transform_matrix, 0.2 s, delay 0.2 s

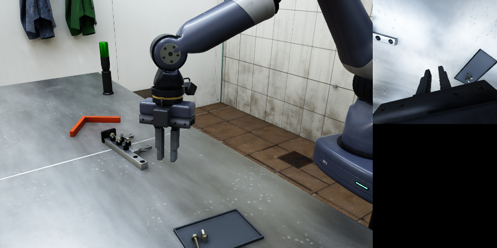R 599 -75 862, 6 8 -99, -77 63 0, 20. Base. Camera 814 557 1218, -35 -85 -39, -92 38 0
matrix: -0.630 -0.774 0.063 0.599 -0.770 0.633 0.082 -0.075 -0.104 0.003 -0.995 0.862; gripper: 0.020
base: 0.000 0.000 0.000

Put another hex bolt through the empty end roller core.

matrix: -0.424 -0.905 -0.042 0.590 -0.901 0.426 -0.079 0.016 0.090 0.004 -0.996 0.845
